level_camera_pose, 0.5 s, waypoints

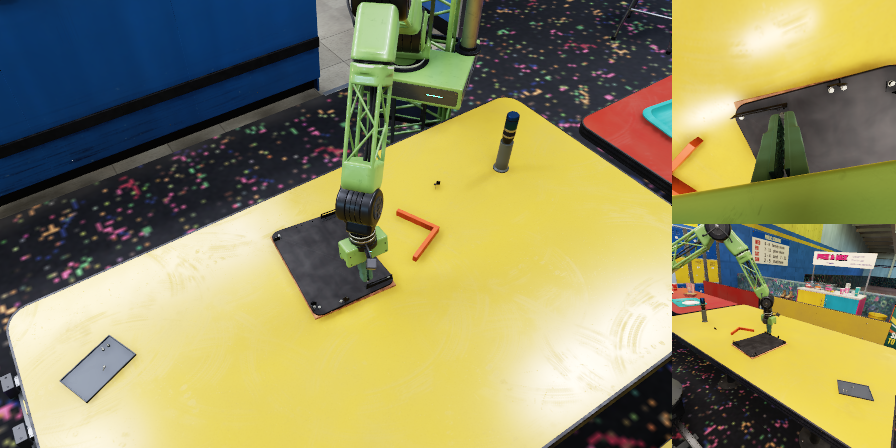R 43 1174 890, 7 99 -13, -89 0 -45, 5. Base. Camera 1971, -2 73 68, 100 3 0
R511794472507599487411500455005 B500500500

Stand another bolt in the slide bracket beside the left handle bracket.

R510796472507599487411500455000
